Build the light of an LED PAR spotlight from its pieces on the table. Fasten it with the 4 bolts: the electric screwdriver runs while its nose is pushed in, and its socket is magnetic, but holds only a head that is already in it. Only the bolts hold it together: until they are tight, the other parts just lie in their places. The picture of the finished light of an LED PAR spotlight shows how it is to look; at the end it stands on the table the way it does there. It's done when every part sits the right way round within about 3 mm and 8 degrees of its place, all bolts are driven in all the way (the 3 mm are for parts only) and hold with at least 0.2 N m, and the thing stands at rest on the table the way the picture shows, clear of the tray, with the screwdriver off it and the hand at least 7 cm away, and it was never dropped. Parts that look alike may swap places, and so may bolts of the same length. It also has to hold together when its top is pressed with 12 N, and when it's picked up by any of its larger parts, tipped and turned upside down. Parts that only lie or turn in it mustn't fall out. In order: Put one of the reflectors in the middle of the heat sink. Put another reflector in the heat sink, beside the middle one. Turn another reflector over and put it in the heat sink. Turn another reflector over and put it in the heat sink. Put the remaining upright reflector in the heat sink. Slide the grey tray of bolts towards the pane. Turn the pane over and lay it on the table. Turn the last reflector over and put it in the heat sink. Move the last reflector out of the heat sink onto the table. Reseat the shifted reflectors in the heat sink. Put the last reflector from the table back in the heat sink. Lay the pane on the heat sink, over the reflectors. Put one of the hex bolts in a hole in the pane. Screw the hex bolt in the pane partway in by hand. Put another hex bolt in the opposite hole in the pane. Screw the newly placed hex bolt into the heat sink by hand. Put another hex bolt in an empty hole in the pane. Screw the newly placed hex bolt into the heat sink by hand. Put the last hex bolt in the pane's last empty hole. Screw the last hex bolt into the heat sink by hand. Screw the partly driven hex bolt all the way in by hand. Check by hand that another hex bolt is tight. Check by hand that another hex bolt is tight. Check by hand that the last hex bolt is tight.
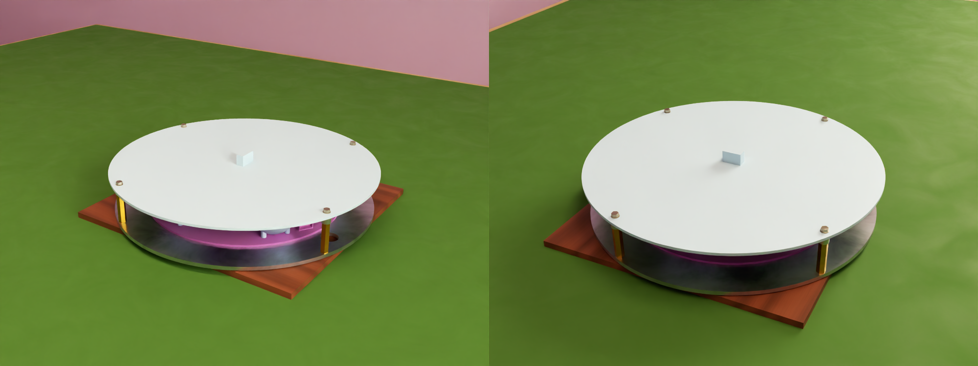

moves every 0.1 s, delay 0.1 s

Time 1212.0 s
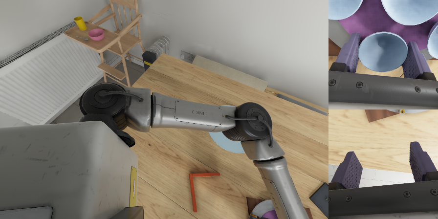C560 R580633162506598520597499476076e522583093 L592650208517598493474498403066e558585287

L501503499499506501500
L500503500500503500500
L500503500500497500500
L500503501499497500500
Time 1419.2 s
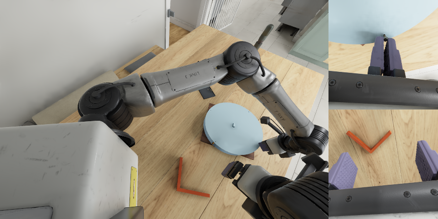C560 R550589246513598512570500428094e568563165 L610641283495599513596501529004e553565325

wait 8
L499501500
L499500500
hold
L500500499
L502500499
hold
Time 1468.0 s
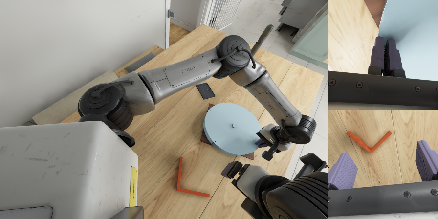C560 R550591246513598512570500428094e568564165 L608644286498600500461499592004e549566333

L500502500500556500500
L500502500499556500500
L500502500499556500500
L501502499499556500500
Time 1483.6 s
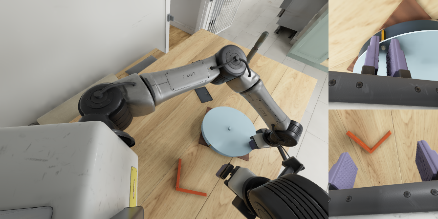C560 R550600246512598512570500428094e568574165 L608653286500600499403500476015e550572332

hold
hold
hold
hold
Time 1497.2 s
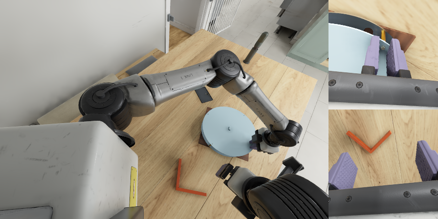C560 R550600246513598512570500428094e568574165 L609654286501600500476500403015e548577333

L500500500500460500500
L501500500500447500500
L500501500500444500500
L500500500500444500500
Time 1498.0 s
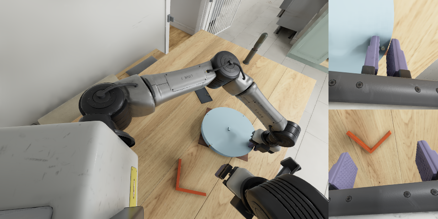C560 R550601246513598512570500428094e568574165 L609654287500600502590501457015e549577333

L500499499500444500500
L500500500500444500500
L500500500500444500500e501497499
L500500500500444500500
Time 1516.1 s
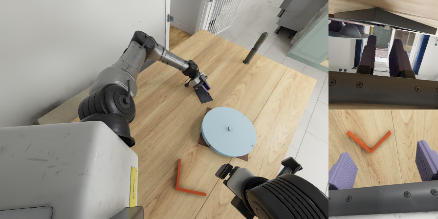C560 R550601246513598512570500428094e568574165 L569659373565550443566500575023e476588381

L503507497501503500500
L503506498500502500500
L502505499
L501504499500501500500
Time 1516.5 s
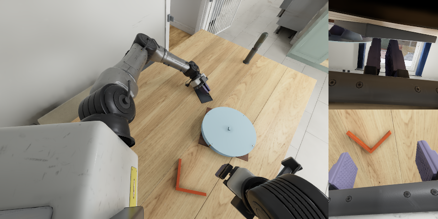C560 R550601246513598512570500428094e568574165 L570662373562551440569500572011e478591380

L501503499
L501503500
hold
hold
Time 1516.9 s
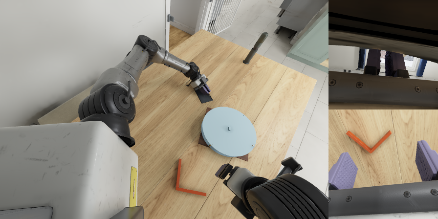C560 R550601246513598512570500428094e568574165 L571663372562551440569500572011e478592379

L500500499500500500489
hold
L500500500
hold
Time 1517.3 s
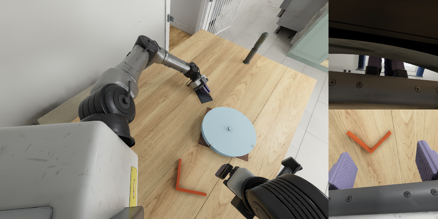C560 R550601246513598512570500428094e568574165 L571663372562551440569500572005e478592379

hold
hold
hold
hold
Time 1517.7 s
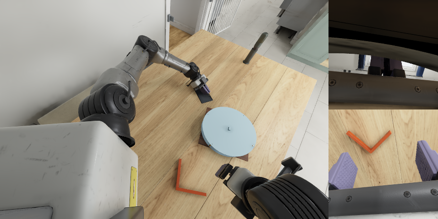C560 R550601246513598512570500428094e568574165 L571663372562551440569500572005e478592379

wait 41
L500497500
L500488499502501500500
L499480497506504498500
L498477492513509495500
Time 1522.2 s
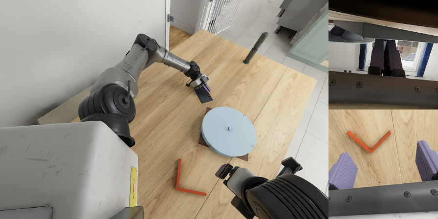C560 R550601246513598512570500428094e568575165 L570659372561553441571497570005e477589380

L498479487520514492500
L498484485523516491500
L498487486523517490500
L498490486523517491500
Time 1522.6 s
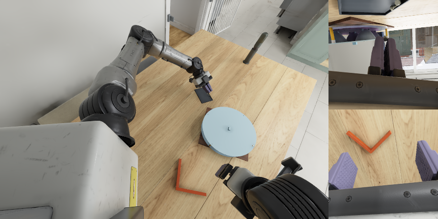C560 R550601246513598512570500428094e568575165 L570652366556563446582468548005e473582382

L498490486523518491500
L498489485523519492500
L498489485522519492500
L498489485522520493500
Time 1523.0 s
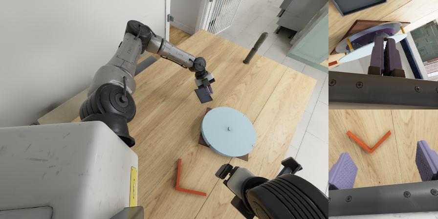C560 R550601246513598512570500428094e568575165 L569647360551573454584448512005e471578383

L498490486521521494500
L497490486521521494500
L497492485521522495500
L497494485520523496500
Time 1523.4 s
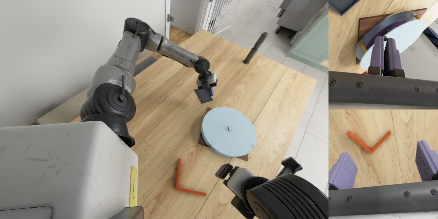C560 R550601246513598512570500428094e568575165 L568643354545581463577443469005e471576383

L497495484519523496500
L497497484519523496500
L496500483519524497500
L497502482518524498500
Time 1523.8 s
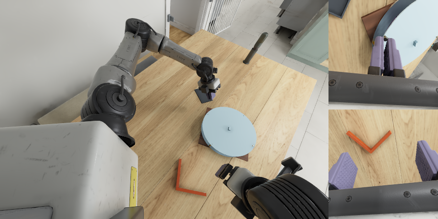C560 R550601246513598512570500428094e568574165 L566642348539588472557453432005e473577382

L497502482517525499500
L497503482517525500500
L496504482516526501500
L496504481516526501500e516506497
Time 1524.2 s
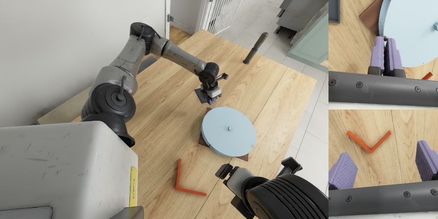C560 R550601246513598512570500428094e568574165 L565643340531593482526473407005e478581382

L496504482515526502500
L497503483513524502500
L497505486511521503500
L498505489509517502500
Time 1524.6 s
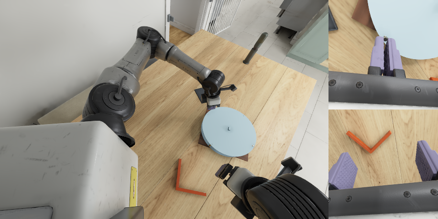C560 R550601246513598512570500428094e568575165 L563645333524597490493492401005e485584380

L499504492507512501500
L500504495504508501500
L500504497503505501500
L500504498502503500500
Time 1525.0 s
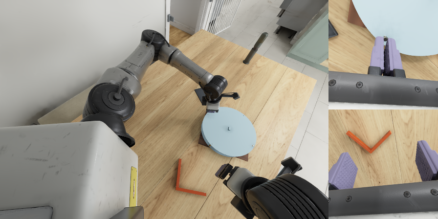C560 R550601246513598512570500428094e568575165 L563646331521598495479499402005e488586379

L499503498501502500500
L499503499
L500503500500501500500
hold
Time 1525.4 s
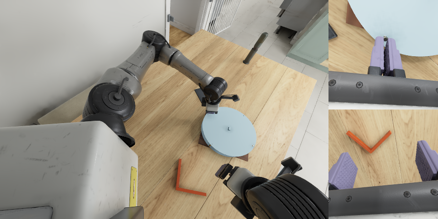C560 R550601246513598512570500428094e568575165 L563648330521598495477500403005e488586379

hold
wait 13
L494502501
L485506502
L484509502
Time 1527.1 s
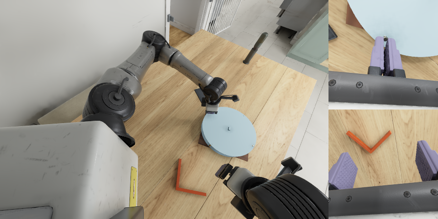C560 R550601246513598512570500428094e568575165 L562648330521598495477500403005e486585379

L491509501
L499507500
L501506500
L500505500
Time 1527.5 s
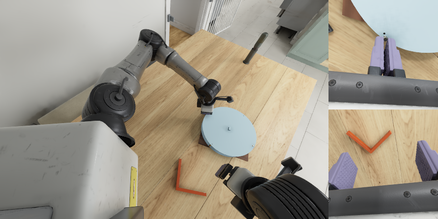C560 R550601246513598512570500428094e568575165 L558652331521598495477500403005e485586380

L500503500
hold
L500501500
hold
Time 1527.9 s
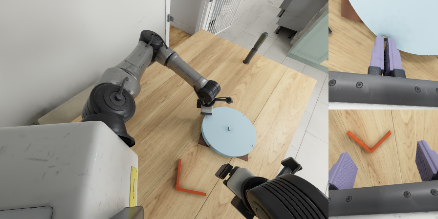C560 R550601246513598512570500428094e568575165 L558653331521598495477500403005e485586380

L500500500
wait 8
L500501500
L500502500
L500502500
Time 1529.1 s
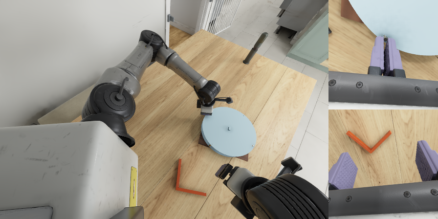C560 R550601246513598512570500428094e568575165 L558653331521598495477500403005e485586379

hold
L500501500
L500502500
hold
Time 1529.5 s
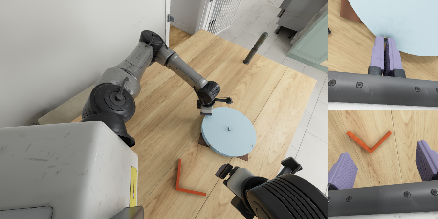C560 R550601246513598512570500428094e568575165 L558654331521598495477500403005e485587379

hold
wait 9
L501501501
hold
hold
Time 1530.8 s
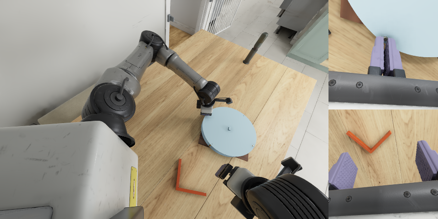C560 R550601246513598512570500428094e568575165 L559654331521598495477500403005e485587379

hold
L501500500
hold
hold
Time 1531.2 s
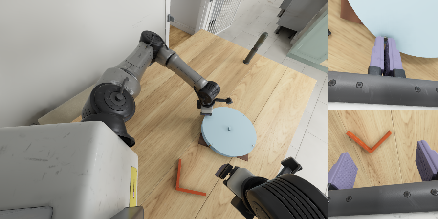C560 R550601246513598512570500428094e568575165 L559654331521598495477500403005e485587379

L500499500
hold
hold
hold
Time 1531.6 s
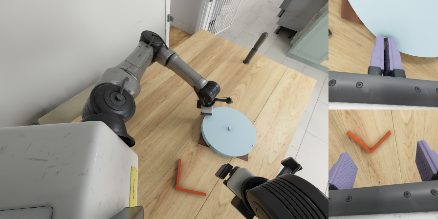C560 R550601246513598512570500428094e568575165 L559654331521598495477500403005e485587379

hold
hold
L500501500
L500502500
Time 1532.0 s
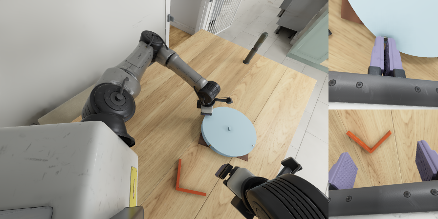C560 R550601246513598512570500428094e568575165 L559654331521598495477500403005e485587379

L500502500
L500502500
hold
hold
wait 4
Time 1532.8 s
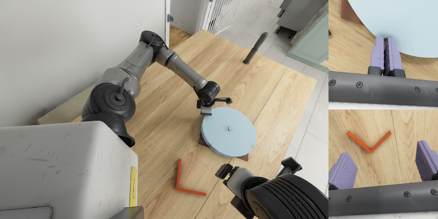C560 R550601246513598512570500428094e568575165 L559654331521598495477500403005e485587379

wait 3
L500501500
L500500500
hold
L501501500
hold
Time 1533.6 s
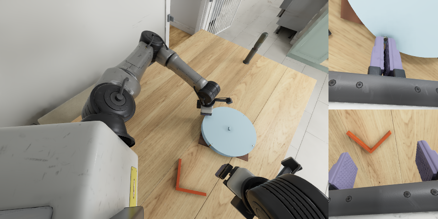C560 R550601246513598512570500428094e568575165 L559654331521598495477500403005e485587379

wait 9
L501501499
hold
L500501499
hold
L500501498
hold
L500501499
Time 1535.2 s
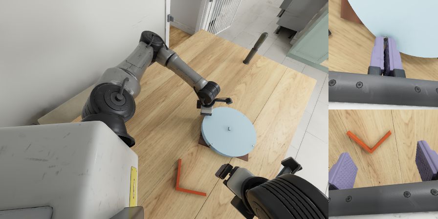C560 R550601246513598512570500428094e568575165 L559655331521598495477500403005e485587379

L500501500
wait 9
L500500500
L500499500
hold
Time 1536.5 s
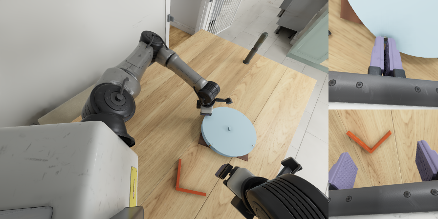C560 R550601246513598512570500428094e568575165 L559654331521598495477500403004e485587379

L501500501
hold
L500501500
hold
hold
L500501500
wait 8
L500501499
hold
L500501498
hold
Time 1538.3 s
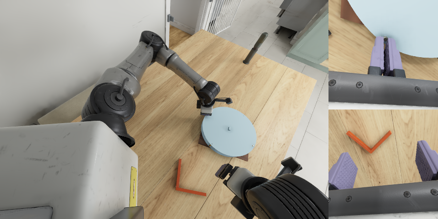C560 R550601246513598512570500428094e568575165 L559655331521598495477500403004e485587379

hold
L499501498
hold
L500502499
hold
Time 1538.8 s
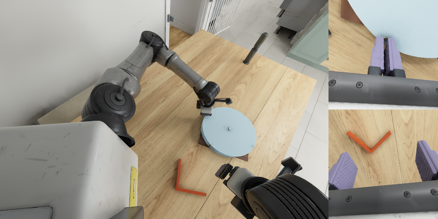C560 R550601246513598512570500428094e568575165 L559655331521598495477500403004e485587379

hold
hold
hold
hold
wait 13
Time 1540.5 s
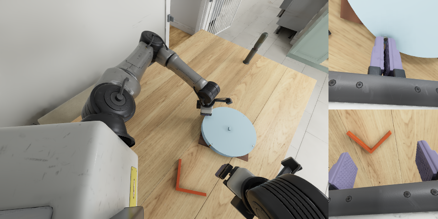C560 R550601246513598512570500428094e568575165 L559655331521598495477500403004e485587379

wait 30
L500501499
L500501500
L500501500500500500515
L500501500500500500511
hold
hold
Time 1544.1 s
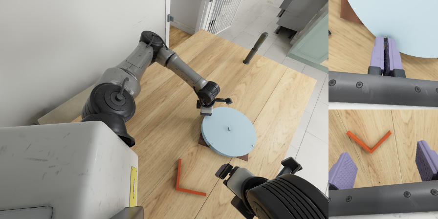C560 R550601246513598512570500428094e568575165 L559655331521598495477500403012e485587379

hold
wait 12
L501499500500500501500
L503499500501500505500
L505498499502500508500
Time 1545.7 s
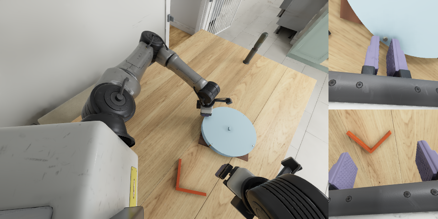C560 R550601246513598512570500428094e568575165 L559655331520598495477500403015e486587379

L506498498503500509500
L505499499502500509500
L504499499502500507500
L503499499501500505500
